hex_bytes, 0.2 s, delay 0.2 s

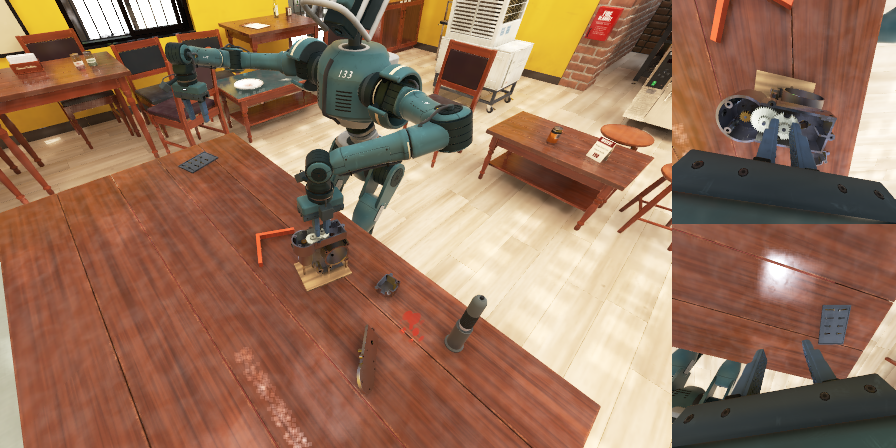R -495 489 1056, 0 100 0, -95 0 32, 50. L -36 592 583, 0 100 1, 90 -1 43, 16. Base. Camera 766, 0 70 72, 100 -1 0

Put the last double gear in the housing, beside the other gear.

8008008008008008008B27FF7EE821800800800FFF800800800
